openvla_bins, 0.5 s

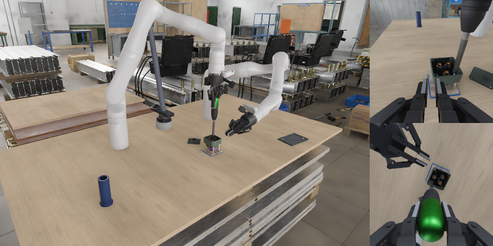R 146 -100 1265, 1 93 38, -50 33 -80, 32. L 229 46 1311, -81 52 -29, -50 -34 80, 12. Camera 645, 1 -92 -38

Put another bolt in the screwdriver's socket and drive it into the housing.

129 130 129 128 128 128 68 128 128 128 128 128 128 36
